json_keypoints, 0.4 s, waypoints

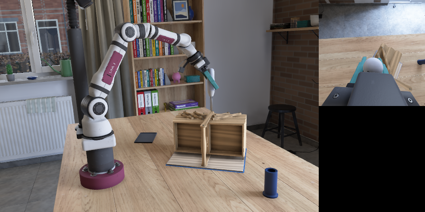R 539 120 297, 54 -9 -83, -17 -99 0, 33. Camera -18 -1036 523, 24 94 -23, 96 -26 -6
{"arm": {"points": [473.9, 131.8, 397.6, 543.7, 146.8, 297.5, 534.5, 94.1, 297.5]}}

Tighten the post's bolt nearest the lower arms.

{"arm": {"points": [474.2, 131.5, 394.4, 540.6, 130.3, 294.0, 537.0, 109.9, 294.0]}}
